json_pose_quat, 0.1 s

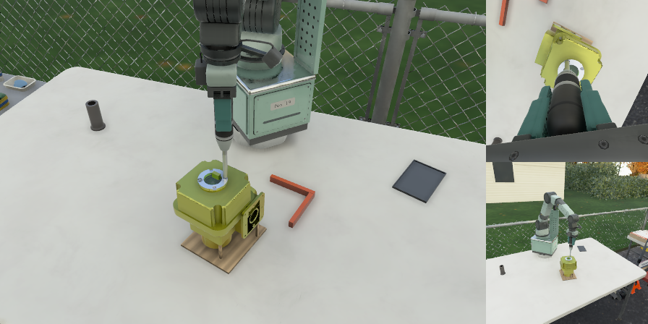R 269 374 357, 0 -1 -100, 41 91 0, 36. Camera 514 995 810, -32 -69 -65, -91 42 0
{"arm": {"position": [0.269, 0.374, 0.357], "rotation": [0.002, 0.210, 0.978, -0.002], "gripper": 0.036}}

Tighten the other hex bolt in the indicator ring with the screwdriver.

{"arm": {"position": [0.269, 0.374, 0.355], "rotation": [0.001, 0.210, 0.978, -0.001], "gripper": 0.001}}
